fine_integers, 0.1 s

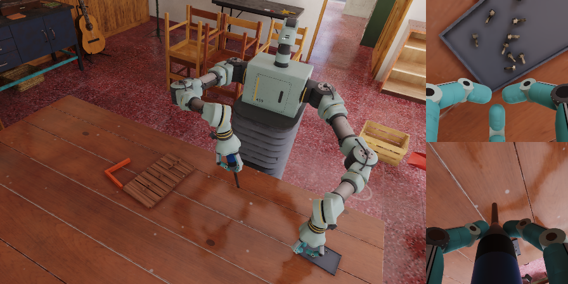R 522 12 223, -9 31 -95, -57 76 31, 21, tips 0 -19 146, 15 8 146, -19 8 146. L 601 363 32, 0 0 -100, 21 98 0, 15, tips 0 15 133, 13 -8 133, -14 -8 133. Base. Camera 1289 244 997, -71 -30 -64, -45 89 8
52189,1184,22289,-9511,29368,5176,2132,0,-1898,14561,1489,775,14587,-1858,798,14577,60096,36279,3218,3346,31190,-28,1485,0,1502,13278,1350,-768,13251,-1362,-786,13321,0,0,0

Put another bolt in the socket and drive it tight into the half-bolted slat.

52181,1156,22390,-9511,29364,5171,674,-200,248,13358,-510,-333,13289,934,-1019,12478,59889,36628,3280,1974,31317,-42,1445,0,1538,13234,1410,-829,13318,-1334,-776,13303,0,-14,-4
